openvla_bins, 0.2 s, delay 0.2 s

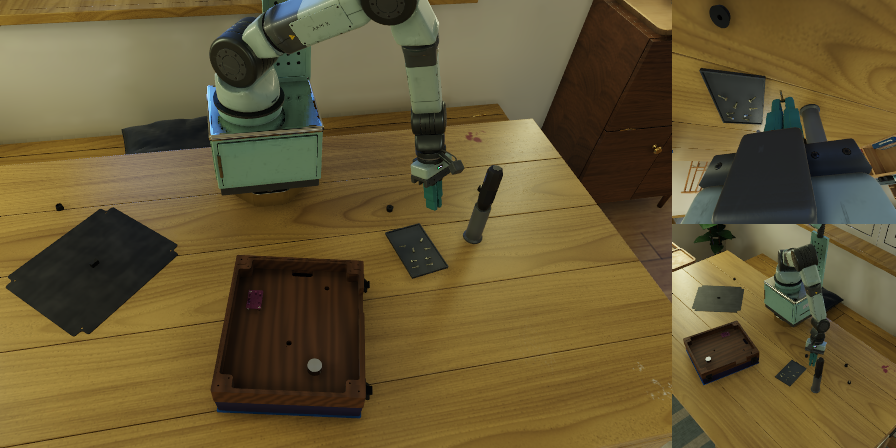R 239 -52 1300, 15 82 55, 74 -46 49, 6. Camera 973, 5 -68 -73

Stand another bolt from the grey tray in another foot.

141 107 145 94 159 130 0
